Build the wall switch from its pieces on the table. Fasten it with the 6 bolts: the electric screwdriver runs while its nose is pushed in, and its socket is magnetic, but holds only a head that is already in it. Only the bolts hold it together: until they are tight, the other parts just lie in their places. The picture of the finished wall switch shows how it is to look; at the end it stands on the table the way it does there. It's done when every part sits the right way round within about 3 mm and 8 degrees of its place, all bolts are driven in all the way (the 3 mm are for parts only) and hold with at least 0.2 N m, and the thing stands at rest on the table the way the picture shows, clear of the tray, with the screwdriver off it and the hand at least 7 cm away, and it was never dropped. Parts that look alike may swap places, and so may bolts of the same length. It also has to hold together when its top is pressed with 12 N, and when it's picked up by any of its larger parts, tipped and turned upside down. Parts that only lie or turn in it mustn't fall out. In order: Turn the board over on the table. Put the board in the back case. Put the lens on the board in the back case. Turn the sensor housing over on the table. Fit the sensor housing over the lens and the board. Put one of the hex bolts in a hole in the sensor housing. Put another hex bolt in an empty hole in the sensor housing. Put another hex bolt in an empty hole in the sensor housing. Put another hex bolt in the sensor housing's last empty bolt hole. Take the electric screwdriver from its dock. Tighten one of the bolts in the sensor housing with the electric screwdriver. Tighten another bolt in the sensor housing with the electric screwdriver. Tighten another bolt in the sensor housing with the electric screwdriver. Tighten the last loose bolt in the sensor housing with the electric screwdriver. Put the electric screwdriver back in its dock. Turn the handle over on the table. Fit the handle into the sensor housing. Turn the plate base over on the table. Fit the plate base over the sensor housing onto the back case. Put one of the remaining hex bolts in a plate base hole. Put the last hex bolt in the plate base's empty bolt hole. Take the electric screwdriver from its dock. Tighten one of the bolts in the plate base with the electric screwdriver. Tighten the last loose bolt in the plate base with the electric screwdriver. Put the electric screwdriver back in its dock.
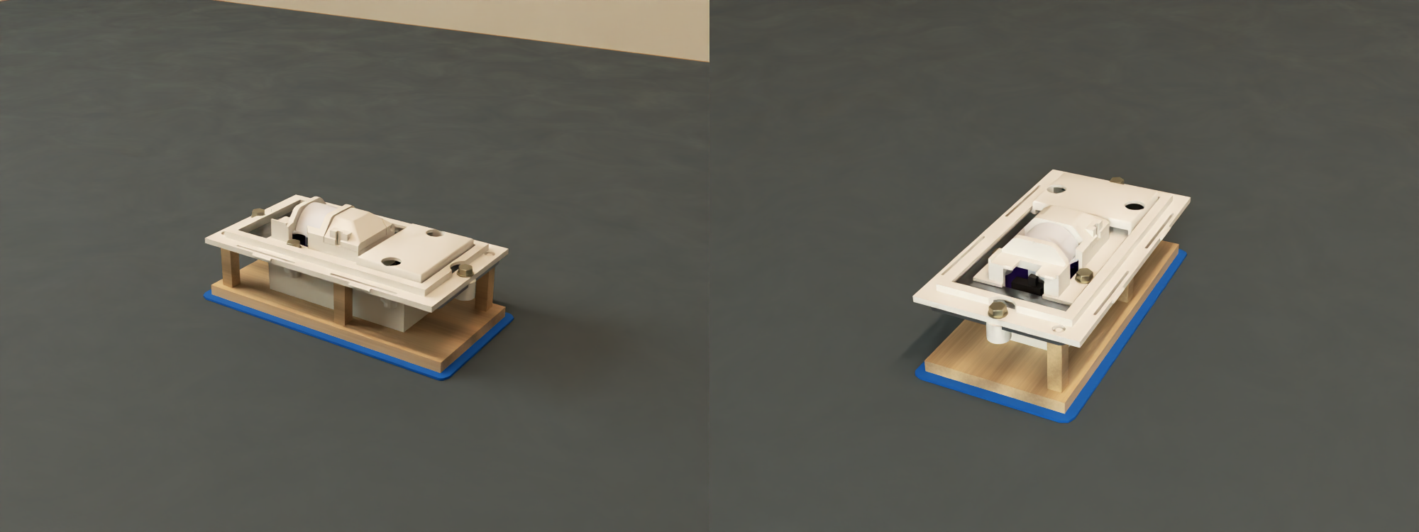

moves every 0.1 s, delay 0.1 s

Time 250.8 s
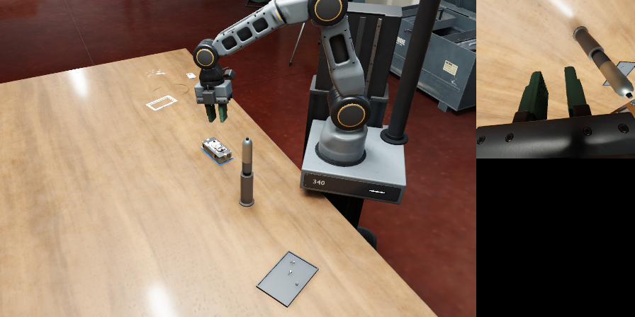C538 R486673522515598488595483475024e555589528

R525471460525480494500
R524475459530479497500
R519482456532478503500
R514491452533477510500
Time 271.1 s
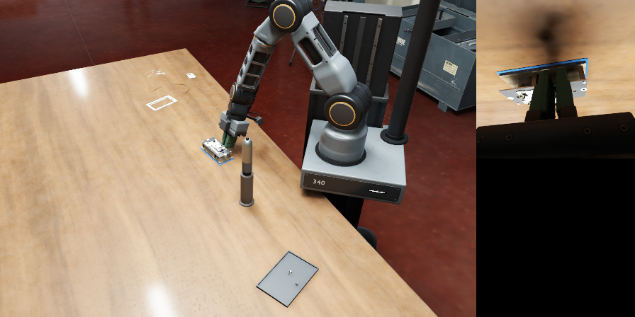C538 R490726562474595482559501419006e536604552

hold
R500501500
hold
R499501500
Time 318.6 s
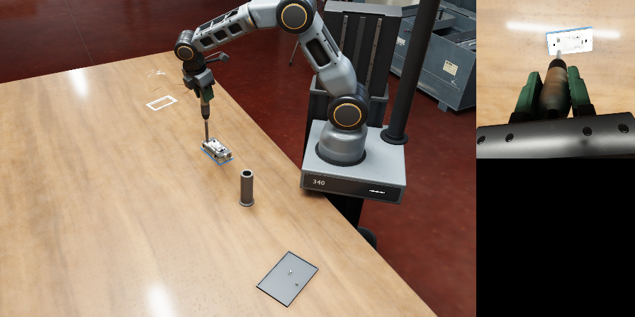C538 R473679565521596517563500423030e538598537

hold
R500500499
R500502499
R500505500
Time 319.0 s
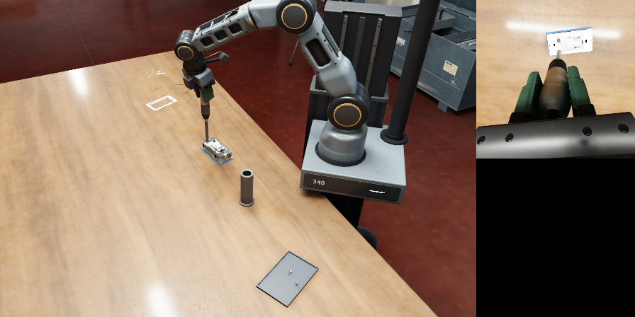C538 R473679565521596517563500423030e538598537

R500506500
R501506500
hold
R501504500
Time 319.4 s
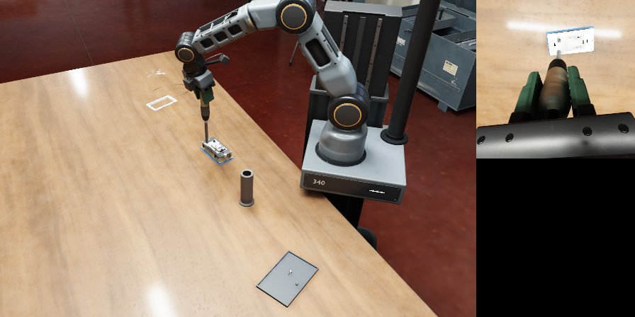C538 R473680565520596517563501423030e538598537

R501504500
hold
hold
R501505500
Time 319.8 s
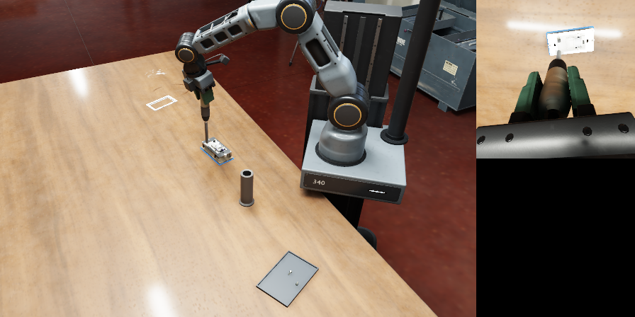C538 R473680565520596517563501423030e538598537

hold
hold
hold
hold
hold
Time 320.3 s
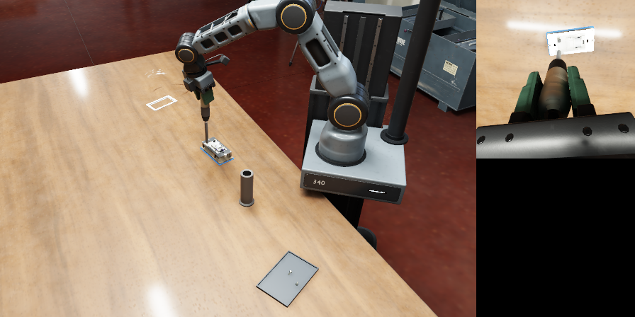C538 R473681565520596517563501423030e538598537

hold
R500505499
hold
hold
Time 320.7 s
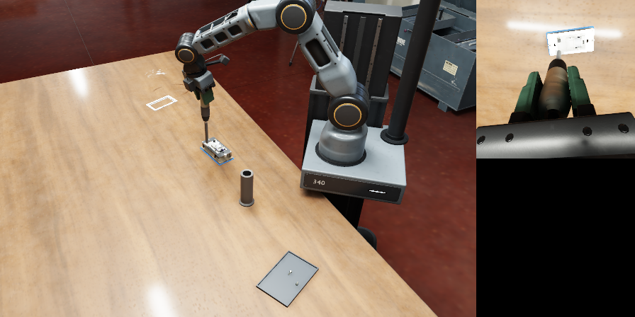C538 R473681565520596517563501423030e538598537

R501505500499500500500
hold
hold
hold
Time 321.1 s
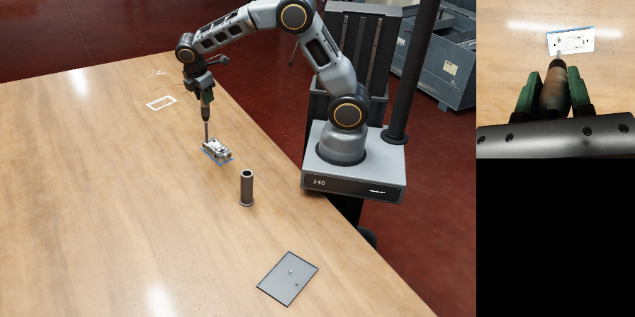C538 R473681565520596517563501423030e538598537

hold
hold
hold
hold
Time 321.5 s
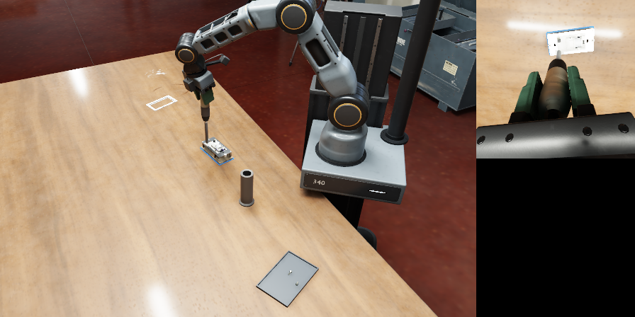C538 R473681565520596517563501423030e538598537

hold
hold
hold
hold
